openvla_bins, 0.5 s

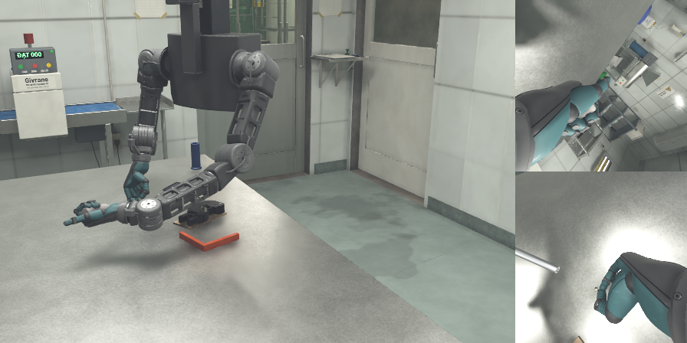R -383 99 1819, 48 81 -33, -75 58 33, 0, tips 18 41 106, 19 54 107, 7 45 62, -10 43 56. L -524 76 1553, -76 -65 -2, 64 -75 -18, 0, tips 67 -94 80, 21 -34 70, 5 -30 59, -11 -29 56. Base. Camera 700, -1 -95 -30

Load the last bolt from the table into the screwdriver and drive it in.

129 129 128 118 130 106 0 128 128 128 128 128 128 128 128 128 128 128 128 130 126 141 128 131 129 0 128 128 128 128 128 128 128 128 128 128 128 128 128 128 128
